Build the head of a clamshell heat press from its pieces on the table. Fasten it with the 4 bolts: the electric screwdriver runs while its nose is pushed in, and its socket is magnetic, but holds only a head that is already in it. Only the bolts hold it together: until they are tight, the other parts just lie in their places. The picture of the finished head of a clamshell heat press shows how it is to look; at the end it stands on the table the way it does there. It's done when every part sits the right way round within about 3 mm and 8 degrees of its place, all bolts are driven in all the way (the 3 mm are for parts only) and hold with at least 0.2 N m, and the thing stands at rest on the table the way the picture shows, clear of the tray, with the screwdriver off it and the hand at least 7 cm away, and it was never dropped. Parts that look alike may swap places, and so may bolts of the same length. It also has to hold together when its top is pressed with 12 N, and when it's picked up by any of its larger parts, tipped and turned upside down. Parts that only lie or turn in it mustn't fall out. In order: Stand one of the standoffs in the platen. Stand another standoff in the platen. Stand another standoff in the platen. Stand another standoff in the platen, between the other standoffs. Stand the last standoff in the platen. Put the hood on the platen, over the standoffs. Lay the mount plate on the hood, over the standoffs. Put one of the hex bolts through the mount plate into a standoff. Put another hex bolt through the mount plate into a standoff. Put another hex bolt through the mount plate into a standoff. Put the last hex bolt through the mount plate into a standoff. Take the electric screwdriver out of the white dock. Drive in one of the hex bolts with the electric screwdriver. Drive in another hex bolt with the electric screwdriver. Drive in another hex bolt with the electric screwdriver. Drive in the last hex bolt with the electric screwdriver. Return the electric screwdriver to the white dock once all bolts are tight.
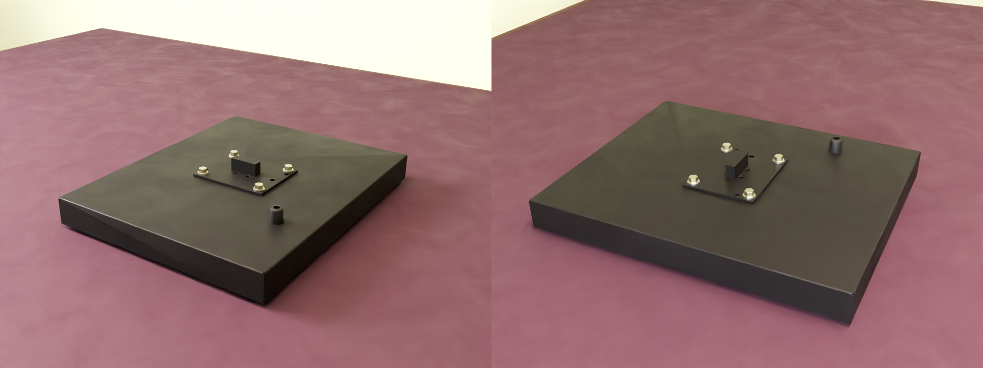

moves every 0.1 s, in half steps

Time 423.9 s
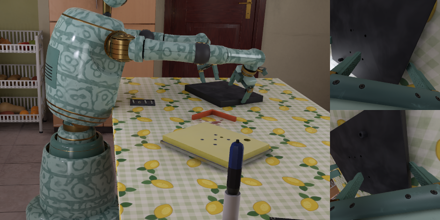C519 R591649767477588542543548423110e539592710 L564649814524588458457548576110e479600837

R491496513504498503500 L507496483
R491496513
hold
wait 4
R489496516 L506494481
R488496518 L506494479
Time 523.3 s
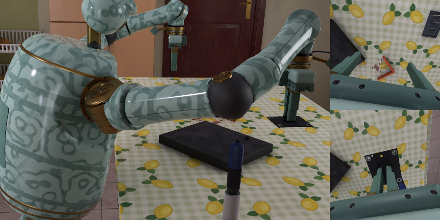C519 R579593516501600499519499402009e535565466 L512604693500600500501500600110e444573691

R471490603502490500500
R470496605502490500500
R469496602502490500500
R469496602500490500500
R469498602500488500500
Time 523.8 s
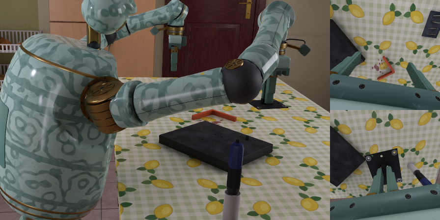C519 R571591544500600499529499404009e542563484 L512604693500600500501500600110e444573691

R468500604502488500500
R471498603502490500500
R471498603502490500500
R470498605502490498500
R472498605502490498500
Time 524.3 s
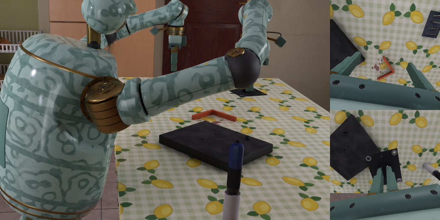C519 R564592570500600499538499407009e545561507 L512604693500600500501500600110e444574691

R473498603502490500500
R471500601500490500500
R471502603500490498500
R471506601502488498500
R472518593502486498500
